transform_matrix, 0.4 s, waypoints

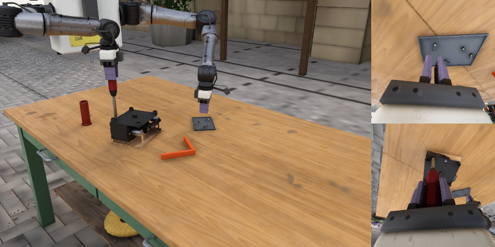R 438 -64 1040, -2 -1 -100, -79 61 1, 30. L 481 354 816, -4 -4 -100, 71 -70 0, 11. Base. Camera 1633 -539 1363, -76 52 -39, 57 82 -2
right matrix: -0.614 -0.789 -0.015 0.438 -0.789 0.614 -0.006 -0.064 0.014 0.008 -1.000 1.040; gripper: 0.030
left matrix: 0.701 0.711 -0.043 0.481 0.710 -0.703 -0.039 0.354 -0.058 -0.004 -0.998 0.816; gripper: 0.011
base: 0.000 0.000 0.000

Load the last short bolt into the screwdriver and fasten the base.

right matrix: -0.614 -0.789 -0.013 0.439 -0.789 0.614 -0.005 -0.064 0.012 0.008 -1.000 1.035; gripper: 0.000
